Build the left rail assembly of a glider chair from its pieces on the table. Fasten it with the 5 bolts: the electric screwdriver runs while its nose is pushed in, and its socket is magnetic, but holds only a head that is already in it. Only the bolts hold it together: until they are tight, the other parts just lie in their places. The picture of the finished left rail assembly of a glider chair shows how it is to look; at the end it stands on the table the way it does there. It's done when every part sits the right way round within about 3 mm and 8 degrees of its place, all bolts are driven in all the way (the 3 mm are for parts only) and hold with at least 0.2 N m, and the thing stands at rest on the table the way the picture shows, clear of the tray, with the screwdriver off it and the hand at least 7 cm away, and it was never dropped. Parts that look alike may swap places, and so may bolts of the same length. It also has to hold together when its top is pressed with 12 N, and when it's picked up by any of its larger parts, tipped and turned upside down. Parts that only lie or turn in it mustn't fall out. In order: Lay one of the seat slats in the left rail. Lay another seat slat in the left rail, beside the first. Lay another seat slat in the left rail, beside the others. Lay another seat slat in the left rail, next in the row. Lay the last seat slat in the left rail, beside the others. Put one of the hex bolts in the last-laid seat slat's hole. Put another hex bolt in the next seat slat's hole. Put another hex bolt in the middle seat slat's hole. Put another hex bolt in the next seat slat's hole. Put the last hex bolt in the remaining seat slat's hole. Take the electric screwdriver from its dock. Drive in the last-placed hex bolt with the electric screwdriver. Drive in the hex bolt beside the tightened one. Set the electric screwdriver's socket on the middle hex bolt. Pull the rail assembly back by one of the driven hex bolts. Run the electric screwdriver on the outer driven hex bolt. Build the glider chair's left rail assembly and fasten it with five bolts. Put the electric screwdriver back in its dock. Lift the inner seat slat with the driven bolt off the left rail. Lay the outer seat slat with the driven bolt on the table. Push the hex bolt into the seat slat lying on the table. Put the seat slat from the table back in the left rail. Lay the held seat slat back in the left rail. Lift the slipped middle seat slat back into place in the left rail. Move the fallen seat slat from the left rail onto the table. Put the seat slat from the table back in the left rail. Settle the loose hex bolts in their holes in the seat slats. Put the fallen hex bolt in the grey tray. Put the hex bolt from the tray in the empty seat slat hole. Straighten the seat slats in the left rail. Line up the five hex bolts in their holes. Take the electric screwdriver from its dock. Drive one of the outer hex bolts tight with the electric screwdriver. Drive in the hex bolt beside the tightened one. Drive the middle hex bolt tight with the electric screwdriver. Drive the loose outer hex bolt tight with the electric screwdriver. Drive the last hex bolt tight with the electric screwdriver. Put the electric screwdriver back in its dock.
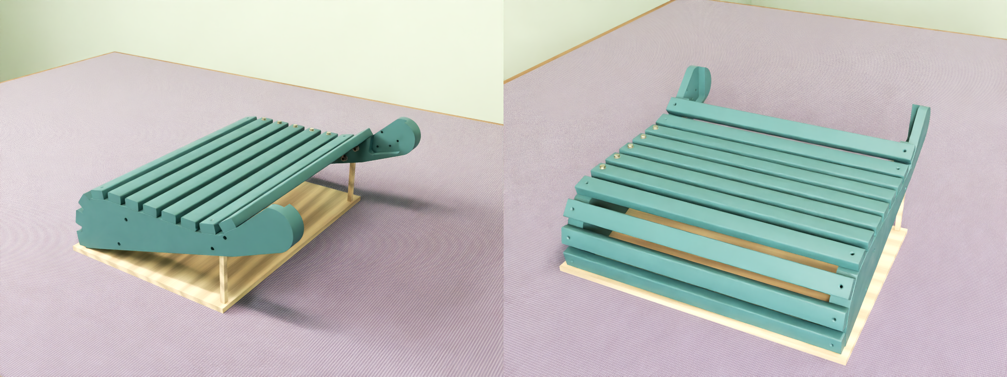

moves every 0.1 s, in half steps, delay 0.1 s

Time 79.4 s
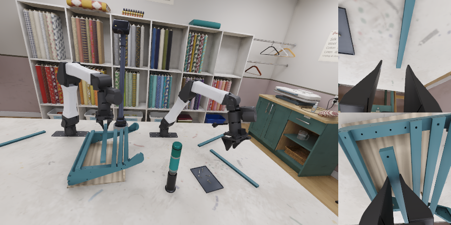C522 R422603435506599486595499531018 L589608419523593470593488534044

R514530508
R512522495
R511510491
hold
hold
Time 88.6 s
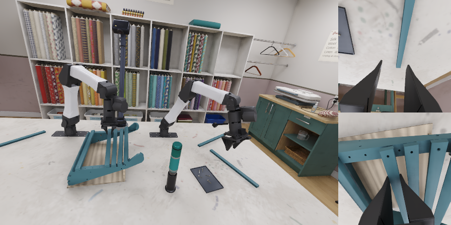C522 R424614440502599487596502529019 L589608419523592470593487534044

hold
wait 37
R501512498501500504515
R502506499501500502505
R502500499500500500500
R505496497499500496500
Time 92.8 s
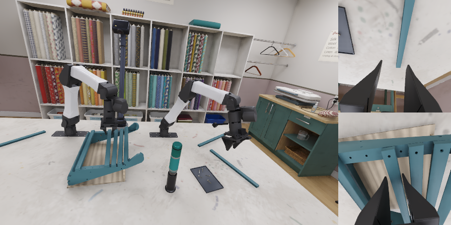C522 R423615440500599487596503529024 L589608419523592470593487534044

hold
R512496501500502494500
R520496504503504488500
R527496506504508487500
R532494505505510483500
R529494507
hold
R522482504501506484500
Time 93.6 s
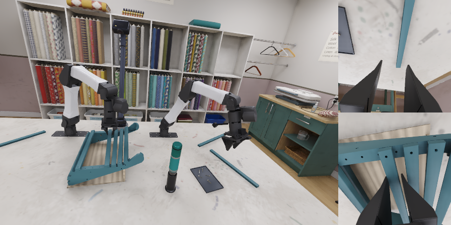C522 R425614440503599489596500527024 L589608419523592470593487534044

R520466502497504480500
R518450501495502476500
R516436501492502471500
R515428500490502470500
R513428500490502470500
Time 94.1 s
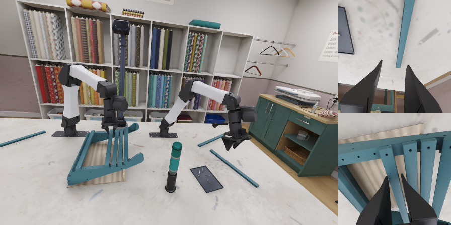C522 R427612441508599488596495526024 L589608419523592470593487534044

R510442501493502475500
hold
hold
R510480501
hold
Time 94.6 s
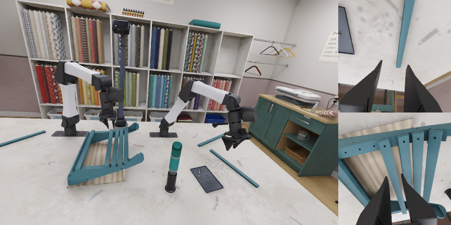C522 R427604441518597484596487526024 L589608419523592470593487534044

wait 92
L505508506500500500500
L498512527501498502500
L492534554506492508500
L486564583510486515500
L478580610515482521500
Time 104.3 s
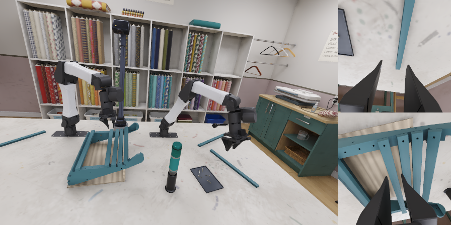C522 R427604440518597484596486526024 L589610421522593471593489535044

L477586620515480521500
L479596606513482520500
L481606586511486518500
L488600555507492512500
L496586528
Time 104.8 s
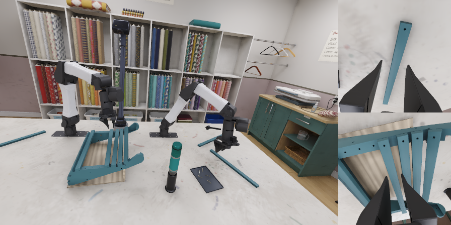C522 R427604440518597484596486526024 L584627440509598484589499545044

L503568509499500502500
L506554500
hold
hold
hold
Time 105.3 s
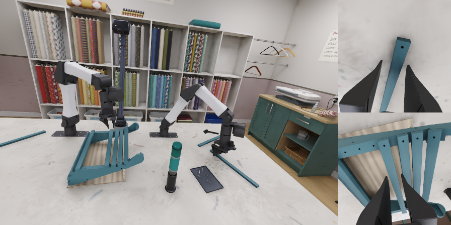C522 R427604440518597484595486526024 L583635443509598485589499546044

hold
hold
L497520503501502504460
L494520505501502504460
L494520505501502504460
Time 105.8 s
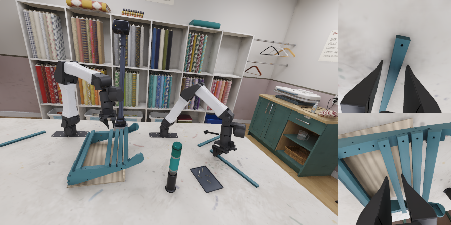C522 R427604440518597484595486526024 L584635442510598484589498546030

L494520505501502504481
hold
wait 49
R501488498502500494520 L498508501499502502500
R479494492504500499500 L506476495495502496500
R453498482509500505500 L510446488494500492500
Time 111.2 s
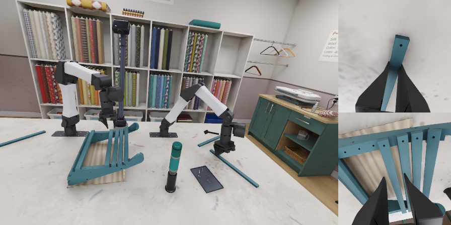C522 R427604440519597484596486526043 L584635442510598484589498546018

R420500468514500510500 L507420483
R388504456519502514500 L503394476493502490500
R359508456525504516500 L501368463492502485500
R345510461528504517500 L492350448489504482500
R336510470533506514500 L476342426485506479500
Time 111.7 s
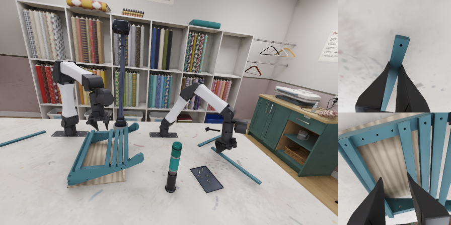C522 R415605432514598488597489520044 L585627440512598483589497545018

R333508480534508512500 L459344413483506480500
R334508491536512511500 L443348404482506482500
R333508501538516507500 L430352404480506484500
R336510510536518504500 L420356410479504486500
R337512521537520502500 L410360417477504487500
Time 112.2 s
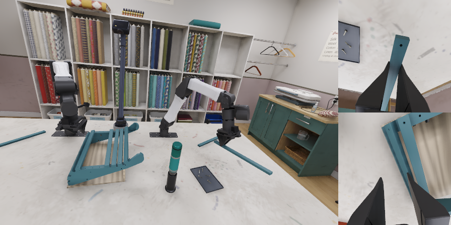C522 R388607424505600503600494505044 L579606425520594474591492540018

R335514531534522504500 L399362424476502489500
R334516539532524503500 L389366430476500491500
R340520547533524501500 L380372433474500495500
R349520553534524498500 L371380441474500496500
R353522561530524496500 L363388447475498501500
